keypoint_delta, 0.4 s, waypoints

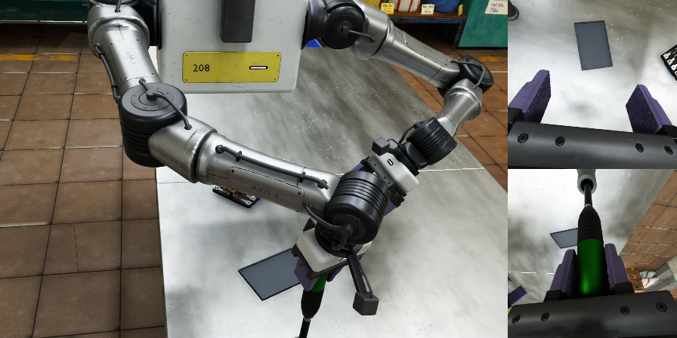R 148 595 571, -14 96 23, -86 0 -52, 31. L 284 659 854, -68 71 -20, -28 0 96, 94. Base. Camera 867, 5 58 81, 100 -9 0

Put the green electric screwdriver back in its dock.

R501554500473501484526501517 L500500500
